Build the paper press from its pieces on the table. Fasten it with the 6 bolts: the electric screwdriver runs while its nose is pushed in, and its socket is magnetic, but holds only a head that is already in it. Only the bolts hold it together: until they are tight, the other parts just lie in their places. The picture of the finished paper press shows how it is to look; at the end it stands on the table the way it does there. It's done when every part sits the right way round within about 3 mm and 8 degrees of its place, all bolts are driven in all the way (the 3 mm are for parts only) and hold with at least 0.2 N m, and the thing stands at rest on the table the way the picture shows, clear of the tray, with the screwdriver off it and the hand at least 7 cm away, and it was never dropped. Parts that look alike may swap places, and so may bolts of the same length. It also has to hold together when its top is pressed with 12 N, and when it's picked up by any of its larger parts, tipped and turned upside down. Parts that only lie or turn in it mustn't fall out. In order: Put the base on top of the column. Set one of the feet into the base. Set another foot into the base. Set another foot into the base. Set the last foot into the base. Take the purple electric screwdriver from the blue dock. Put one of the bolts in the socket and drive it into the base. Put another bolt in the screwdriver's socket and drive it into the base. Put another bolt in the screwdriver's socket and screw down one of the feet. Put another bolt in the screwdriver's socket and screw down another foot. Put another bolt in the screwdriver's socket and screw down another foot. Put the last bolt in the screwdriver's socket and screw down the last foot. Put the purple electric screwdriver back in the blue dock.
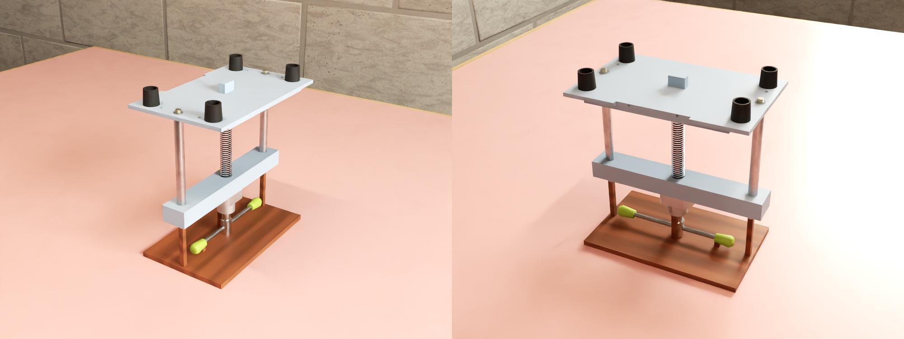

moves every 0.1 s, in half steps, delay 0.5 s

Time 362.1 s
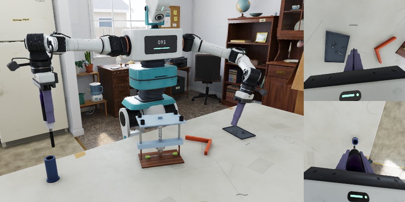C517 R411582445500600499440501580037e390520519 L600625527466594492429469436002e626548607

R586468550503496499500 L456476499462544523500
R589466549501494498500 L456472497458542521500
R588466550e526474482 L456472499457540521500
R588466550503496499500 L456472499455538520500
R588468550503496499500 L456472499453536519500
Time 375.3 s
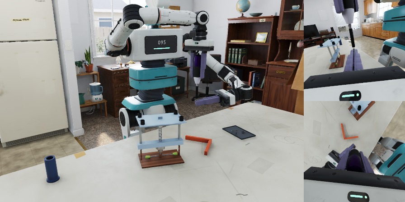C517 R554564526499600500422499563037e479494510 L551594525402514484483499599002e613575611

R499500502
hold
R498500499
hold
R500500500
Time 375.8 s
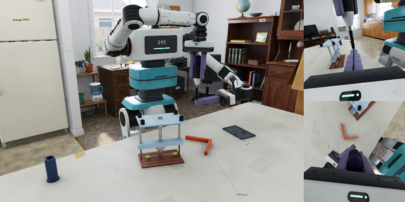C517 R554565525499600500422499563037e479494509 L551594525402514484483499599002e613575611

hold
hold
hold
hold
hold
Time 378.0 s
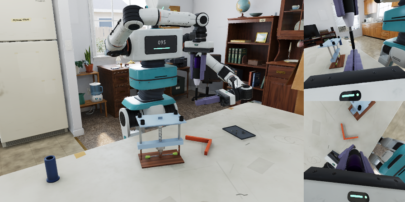C517 R553565526499600500416499555037e480494509 L551594525402514484483499599002e613575611

R500500500499448497500
R500498500499448497500
R500498500501446498500
R500500500500446500500
R500500500501448498500
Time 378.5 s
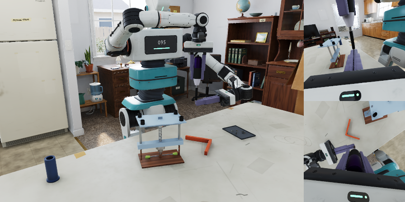C517 R554565526499600500400499507037e480498508 L551594525402514484483499599001e613575611

R500500500501454498500
R500500500500474500500
hold
hold
hold
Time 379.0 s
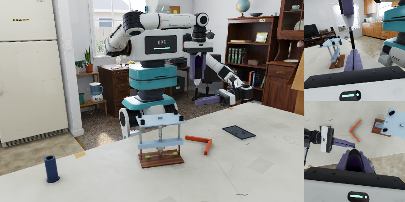C517 R553565527500600500407500463037e480501507 L551594525402514484483499599002e613575611

hold
hold
hold
hold
hold
hold
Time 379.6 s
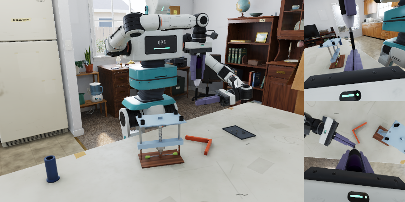C517 R553566527499600500415499448037e480501506 L551594525402514484483499599002e613575611

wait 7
R500498500499500497500
hold
hold
R502498501
hold
hold
hold
hold
hold
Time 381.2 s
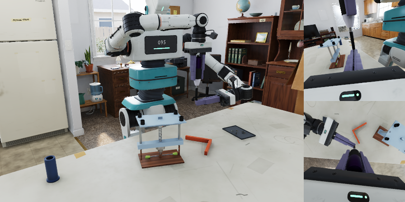C517 R553566527500600499415500448037e480501506 L551594525402514484483499599002e613575611

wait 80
L497502501500500500515
L497502501500500500510
hold
L500500500
R498496499
R495484496 L518496502
R489468490 L542494507
R470470472 L563508514503500484500
R444484455 L572528519508500465500
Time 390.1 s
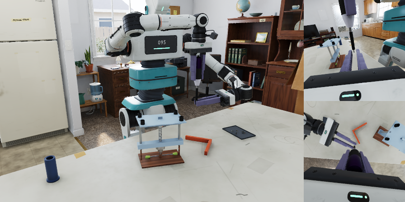C517 R553566527501600499415500448037e480501506 L551594525402514484483499599012e613575612

R428494440 L572544519513498452500
R425496437 L567556522514498441500e536444517
R424496439 L569562522516498436500
R424496439 L571560521516496436503
R425496437 L569556520515496435500
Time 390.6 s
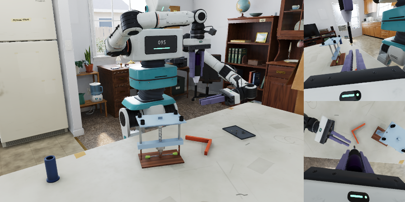C517 R547561521501600499415500448037e472500504 L564597528405526484483498599012e617570613

R425496437e425506495 L570554523515496435500
R425496437 L573552522515494435496
R424494439 L575552522515494435500
R424494439 L573552522514496437500
R427496438 L568550518511496440506
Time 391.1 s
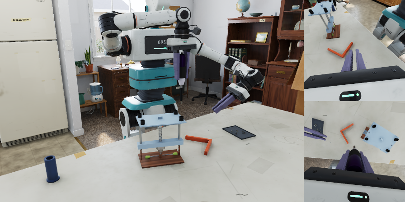C517 R528560505501600499415501448037e450503498 L580612533431572488478495597012e625557617

R427496438500500500500 L548546513507496458500
R426496440 L525542507504498478500
R431496444 L509532503
R435498449e461504514 L502520501501500498500
R454506462 L502510501
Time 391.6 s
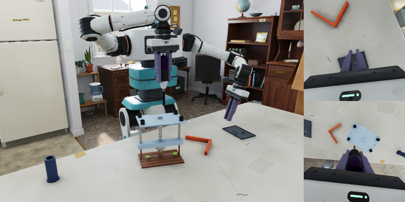C517 R507560488501600500415501448037e431506499 L600626539484599498471497596011e626553614

R477516481 L499504502
R494518494
R498512499
R500506500
hold
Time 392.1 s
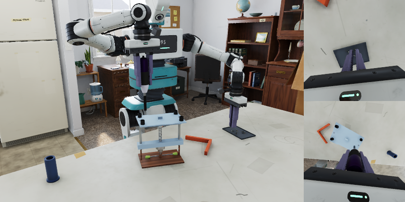C517 R488560473501600500415501448037e419509502 L605635540500600501470499595011e625555613

hold
hold
hold
hold
hold
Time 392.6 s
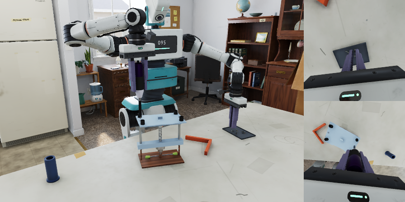C517 R487564471501600500415501448037e418511502 L605635541500600501470499595011e625555613

hold
hold
hold
hold
hold
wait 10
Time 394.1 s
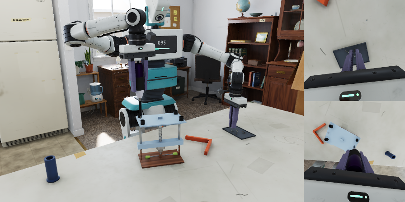C517 R487564471501600500415501448037e418511502 L605635541500600501470499595011e625555613

hold
hold
hold
hold
hold
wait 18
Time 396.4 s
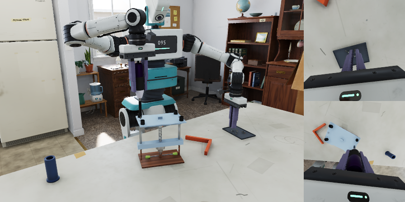C517 R487564471501600500415501448037e418511502 L605635541500600501470499595011e625555613

hold
hold
hold
hold
hold
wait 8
